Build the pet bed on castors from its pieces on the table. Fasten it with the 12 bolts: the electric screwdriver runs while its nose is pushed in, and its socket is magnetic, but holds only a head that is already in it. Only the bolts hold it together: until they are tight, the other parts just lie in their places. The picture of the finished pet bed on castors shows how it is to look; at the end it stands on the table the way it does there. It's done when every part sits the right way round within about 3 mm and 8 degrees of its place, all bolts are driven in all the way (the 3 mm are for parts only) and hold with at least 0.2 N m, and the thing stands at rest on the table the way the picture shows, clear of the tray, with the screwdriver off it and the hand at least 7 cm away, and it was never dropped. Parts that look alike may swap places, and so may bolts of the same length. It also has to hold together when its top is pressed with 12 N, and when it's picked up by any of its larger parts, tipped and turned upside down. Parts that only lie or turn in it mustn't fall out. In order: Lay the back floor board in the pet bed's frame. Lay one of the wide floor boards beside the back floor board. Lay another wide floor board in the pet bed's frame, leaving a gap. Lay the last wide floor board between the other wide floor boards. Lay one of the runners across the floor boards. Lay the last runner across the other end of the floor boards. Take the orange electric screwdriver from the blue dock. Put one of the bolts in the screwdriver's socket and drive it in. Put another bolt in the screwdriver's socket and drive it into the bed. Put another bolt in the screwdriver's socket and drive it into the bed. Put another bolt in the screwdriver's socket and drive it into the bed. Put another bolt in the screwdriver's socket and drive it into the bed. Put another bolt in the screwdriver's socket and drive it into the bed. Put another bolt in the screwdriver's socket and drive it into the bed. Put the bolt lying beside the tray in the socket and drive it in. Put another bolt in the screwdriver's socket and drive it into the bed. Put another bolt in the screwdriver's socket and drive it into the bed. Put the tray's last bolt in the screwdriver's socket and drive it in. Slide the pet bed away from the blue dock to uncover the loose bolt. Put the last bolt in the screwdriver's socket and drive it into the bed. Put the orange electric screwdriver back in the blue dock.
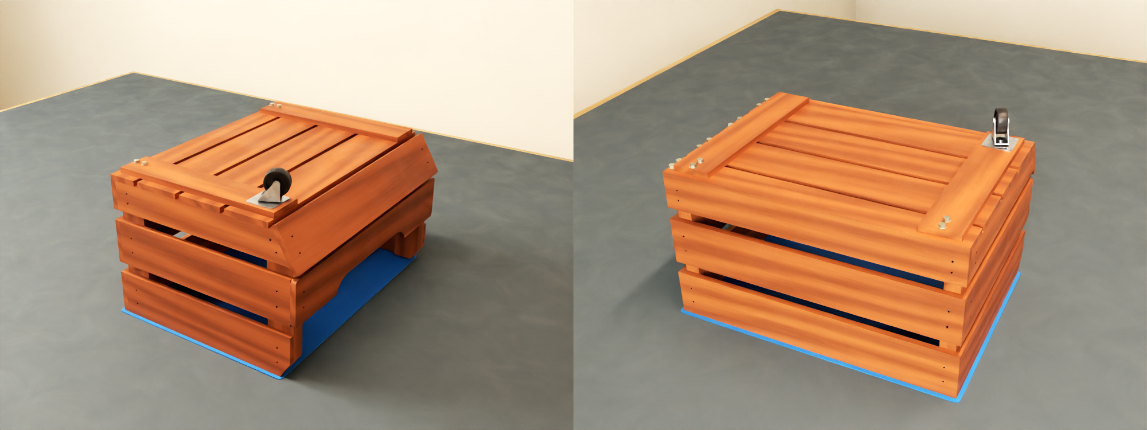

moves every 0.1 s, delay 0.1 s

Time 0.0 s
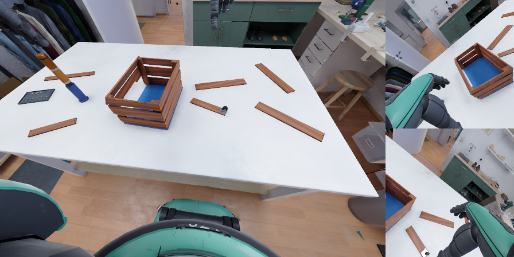C556 R513530355500600499512501599096t515488623i521606624m504606625r487607622l472604602e574514284 L407532316500600500488500401096t515512623i521394624m504394625r487393622l472396602e375549247 E507546

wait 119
E507497
E529487
E561473
E592459
E609452
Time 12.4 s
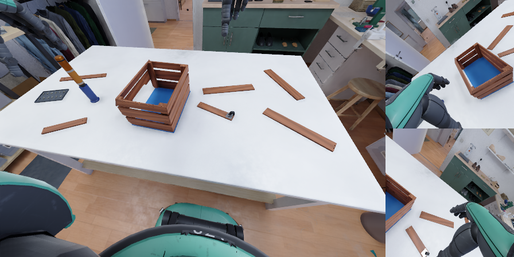C552 R531531351500600500526501597096t515488623i521606624m504606625r487607622l472604602e582516272 L421534327500600500474500403096t515512623i521394624m504394625r487393622l472396602e379550263 E515543

E606453
E584463
hold
hold
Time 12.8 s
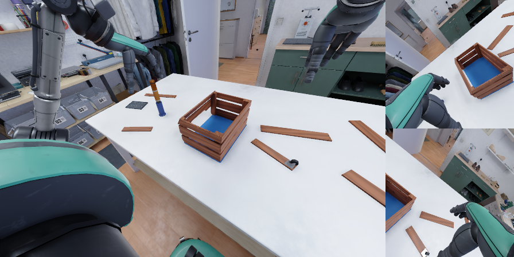C539 R579536325500600500563501578096t515488623i521606624m504606625r487607622l472604602e593521233 L468539348500600500437500422096t515512623i521394624m504394625r487393622l472396602e404555306 E539532

hold
hold
hold
hold
hold
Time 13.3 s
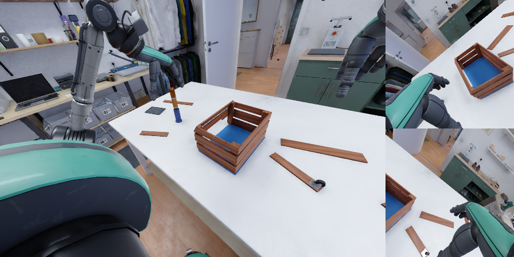C538 R584537321500600500566501575096t515488623i521606624m504606625r487607622l472604602e594522228 L474540349500600500434500425096t515512623i521394624m504394625r487393622l472396602e408556310 E542531

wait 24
E495499
E474495
E442489
E408483
E384478
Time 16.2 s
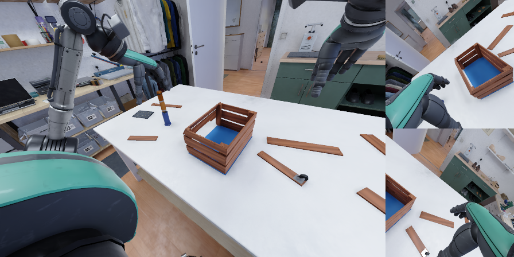C537 R564538335500600500552501586096t515488623i521606624m504606625r487607622l472604602e591522245 L451540342500600500448500414096t515512623i521394624m504394625r487393622l472396602e394557292 E531529

E377477
E389479
E418484
hold
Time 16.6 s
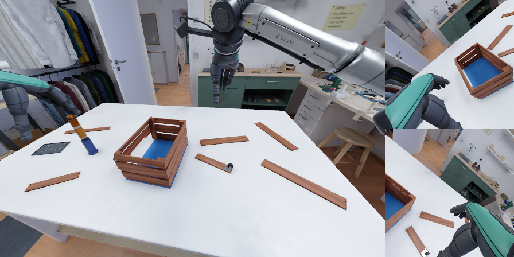C534 R507539351500600499507501600096t515488623i521606624m504606625r487607622l472604602e571524284 L403542307500600500493500400096t515512623i521394624m504394625r487393622l472396602e374558236 E504524

hold
hold
hold
hold
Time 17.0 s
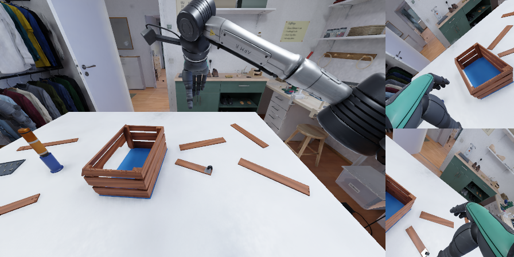C533 R497540352500600499500501600096t515488623i521606624m504606625r487607622l472604602e567524289 L397542300500600500500500400096t515512623i521394624m504394625r487393622l472396602e373559227 E500523

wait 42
R499502497498500502500
R498505494496500506500
R496509489492501511500
R494514484488502517500
R492517480485502521500
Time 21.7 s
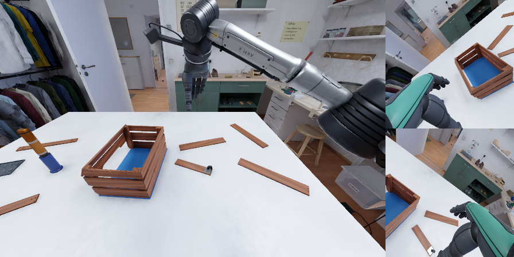C533 R495542348489599491500509600096t515488623i521606624m504606625r487607622l472604602e570529289 L397542300500600500500500400096t515512623i521394624m504394625r487393622l472396602e373559227 E500523

R492519479484502522500
R493516479483502522500
R494512479483503522500
R496506479482504522500
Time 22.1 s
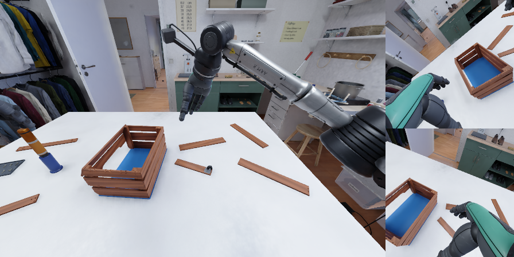C533 R491549338458586471497531595096t515488623i521606624m504606625r487607622l472604602e577541288 L397542300500600500500500400096t515512623i521394624m504394625r487393622l472396602e373559227 E500523

R498501480482504522500
R499498480482505522500
R499496480482505521500
R501493481482505521500
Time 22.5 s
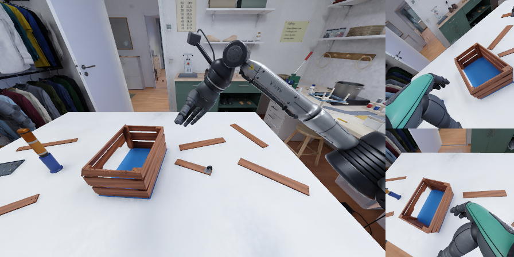C533 R489549329432559456491552585096t515488623i521606624m504606625r487607622l472604602e584552284 L397542300500600500500500400096t515512623i521394624m504394625r487393622l472396602e373559227 E500523

R503489484481505520500
R504484486481505520500
R505480488481505520500
R506479489481506520500
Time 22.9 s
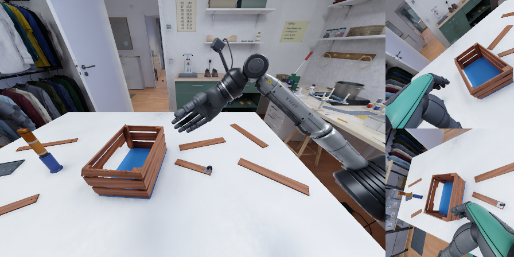C533 R489542322416524451479569570096t515488623i521606624m504606625r487607622l472604602e589561279 L397542300500600500500500400096t515512623i521394624m504394625r487393622l472396602e373559227 E500523

R507478490481506520500
R509477493481505520500
R511476496481505519500
R513475499481505519500
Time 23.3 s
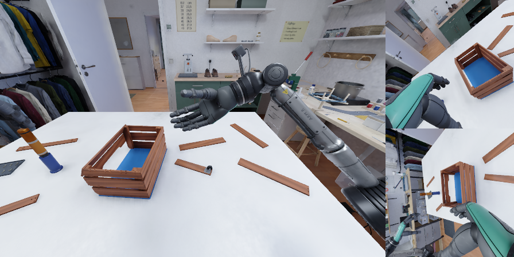C533 R492531319411486457463577552096t515488623i521606624m504606625r487607622l472604602e593568274 L397542300500600500500500400096t515512623i521394624m504394625r487393622l472396602e373559227 E500523

R515473501481504519500
R516472502480504519500
R515472503480505519500
R516473505480505519500
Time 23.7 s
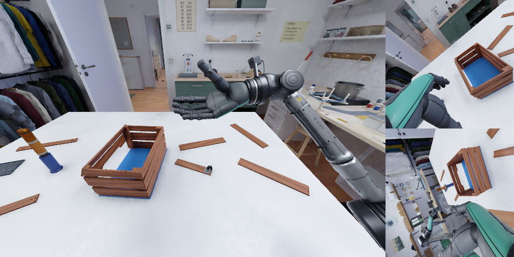C533 R499518320417452472445577533096t515488623i521606624m504606625r487607622l472604602e595573270 L397542300500600500500500400096t515512623i521394624m504394625r487393622l472396602e373559227 E500523

R517474507481504518500
R520476510481503518500
R523478512480503519500
R525480514480503519500
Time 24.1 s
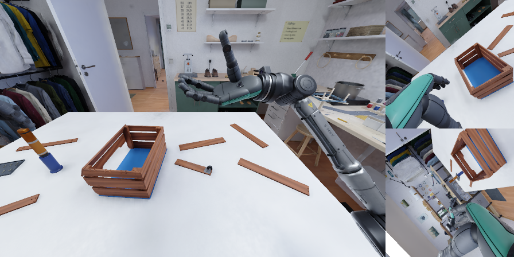C533 R507507325432427494427567516096t515488623i521606624m504606625r487607622l472604602e595578266 L397542300500600500500500400096t515512623i521394624m504394625r487393622l472396602e373559227 E500523

R525481515480503518500
R525481516480503518500
R526480516480503519500
R527481516480504519500
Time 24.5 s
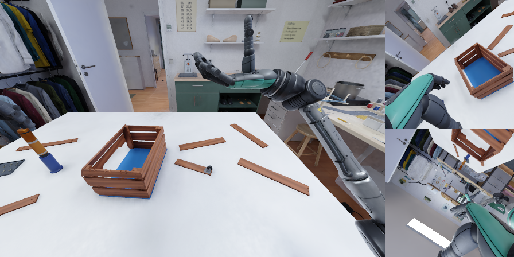C533 R518498332453414521412548502096t515488623i521606624m504606625r487607622l472604602e596580264 L397542300500600500500500400096t515512623i521394624m504394625r487393622l472396602e373559227 E500523

R527484516480503518500
R527490517480503518500
R528496519480502519500
R528502520479502519500
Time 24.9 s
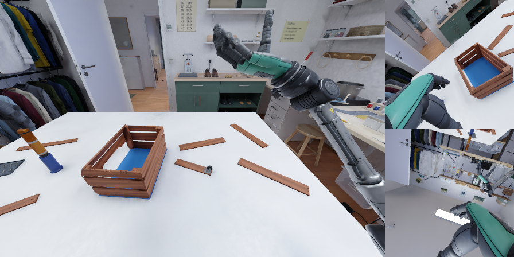C533 R531492341478415548403523496096t515488623i521606624m504606625r487607622l472604602e600579261 L397542300500600500500500400096t515512623i521394624m504394625r487393622l472396602e373559227 E500523

R529504520479502519500
R529504520480503519500
R530503519480503519500
R529503519480502518500
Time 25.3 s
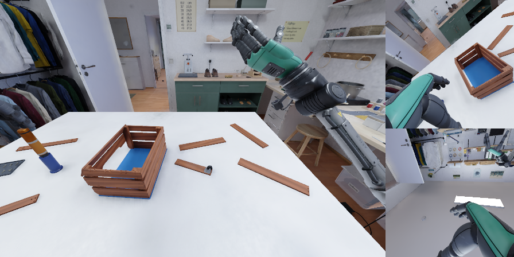C533 R544495350502430572400494496096t515488623i521606624m504606625r487607622l472604602e606575257 L397542300500600500500500400096t515512623i521394624m504394625r487393622l472396602e373559227 E500523

R528503520479502518500
R527505519479502519500
R525510515479502519500
R521517511479502518500
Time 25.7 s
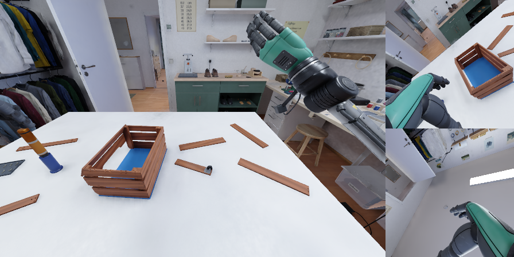C533 R556498359519458589406467505096t515488623i521606624m504606625r487607622l472604602e614564254 L397542300500600500500500400096t515512623i521394624m504394625r487393622l472396602e373559227 E500523

R519521507479503518500
R517525506479503518500
R517526506479503518500
R517526505479502517500
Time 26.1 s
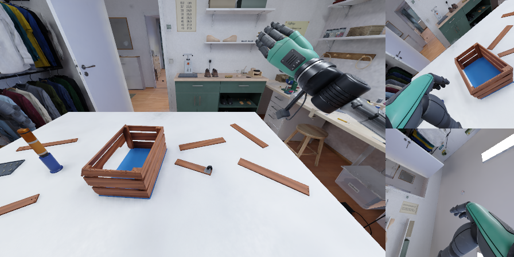C533 R565509363530493595418447522096t515488623i521606624m504606625r487607622l472604602e619557250 L397542300500600500500500400096t515512623i521394624m504394625r487393622l472396602e373559227 E500523

R518525505479502518500
R518525505478503518500
R518525505478503518500
R515526501478503517500
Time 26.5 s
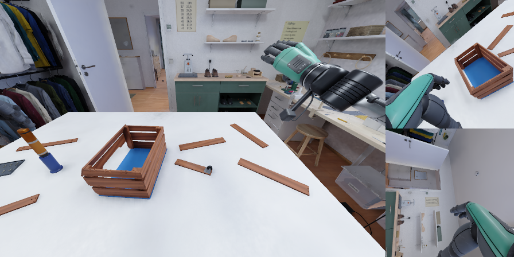C533 R572521365530530590434438543096t515488623i521606624m504606625r487607622l472604602e621552247 L397542300500600500500500400096t515512623i521394624m504394625r487393622l472396602e373559227 E500523

R511527496478503516500e504489495
R507525489477503515500
R503525482477503515500 L500499499
R500526479476503514500
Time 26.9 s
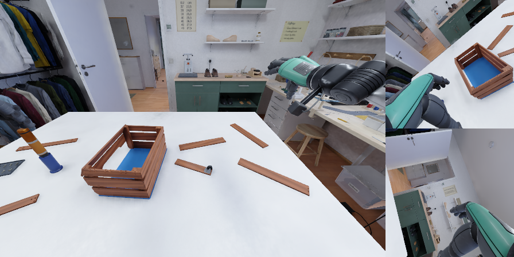C533 R576533361523563574451442565096t515488623i521606624m504606625r487607622l472604602e622548245 L397542300500600500500500400096t515512623i521394624m504394625r487393622l472396602e373559227 E500523

R500526478476504513500
R501526479476504513500
R501526480476504514500
R501526480477503514500
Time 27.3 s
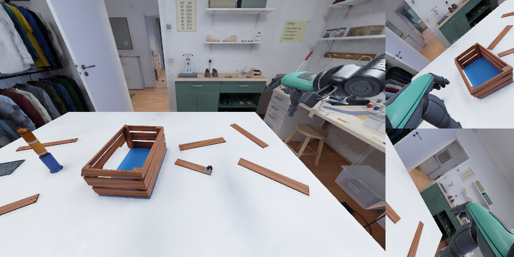C533 R576546351512587547465459584096t515488623i521606624m504606625r487607622l472604602e623547244 L397542300500600500500500400096t515512623i521394624m504394625r487393622l472396602e373559227 E500523

R501525481478503513500
R502520485482503510500
R500514490487502507500
R500508494493501504500
